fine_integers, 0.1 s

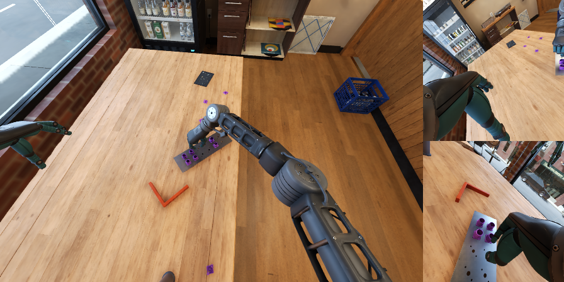R 542 122 51, 0 0 -100, -44 90 0, 12, tips 15 28 124, 15 66 126, 7 43 74, -10 40 66. L 359 526 286, 0 0 -100, -100 0 0, 96, tips 15 12 123, 21 -106 124, 4 -106 125, -13 -107 122. Base. Head 8 61. Camera 225 9 691, 48 7 -87, 14 -99 0
54173,12166,5055,-7136,30563,-68,1172,1534,2773,12410,1513,6551,12552,666,4338,7379,-1009,4037,6582,35886,52608,28552,22214,-22211,10,9600,1502,1196,12309,2111,-10564,12424,398,-10618,12530,-1256,-10691,12154,0,0,0,1381,10595

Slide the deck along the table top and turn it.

53829,12426,6155,-5123,30967,-71,1185,1492,2862,12389,1515,6564,12546,662,4341,7391,-1011,4036,6592,35881,52583,28536,22213,-22211,9,9600,1500,1196,12309,2112,-10564,12424,398,-10617,12530,-1257,-10691,12154,-1,-15,0,1385,10595
